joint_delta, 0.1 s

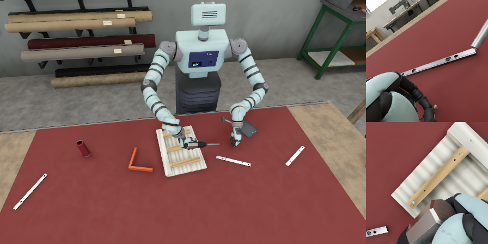R joints 79 44 -56 55 128 -90 134, 661 -138 117, 0 92 -40, 9 -40 -91, 24, tips 10 19 104, 18 58 105, 3 54 105. L joints 57 35 -49 90 48 -82 96, 616 100 11, 6 -20 -98, -99 -17 -3, 0, tips 15 -34 90, 16 -45 92, 6 -37 53. Torso joints 182. Base. Camera 1255 -294 981, -66 10 -75, 13 99 1

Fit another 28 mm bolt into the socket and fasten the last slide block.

R500501500501501500500485t503519495i498483494m501494498 L499494500501495487516500t504482487i504517487m500500501 B500500500
